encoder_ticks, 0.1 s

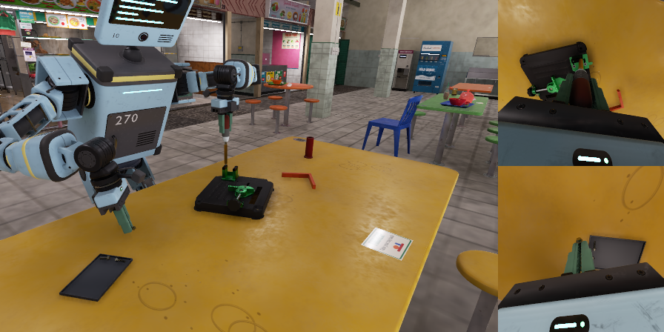R joints 80 56 -55 96 -107 80 -14, 551 -335 89, 19 17 -97, 73 -68 2, 4. L joints 127 47 -90 121 100 -94 75, 416 189 240, 0 1 -100, -1 100 1, 30. Torso joints 409. Base. Camera 1229 -688 529, -58 74 -35, 78 63 3
2959,2686,1417,3141,834,2964,1889,4,3492,2581,1024,3429,3189,982,2903,30,409,0,0,2048

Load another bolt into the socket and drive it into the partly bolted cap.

2950,2665,1433,3183,875,2938,1837,0,3489,2585,1025,3426,3187,985,2896,1,409,0,0,2048
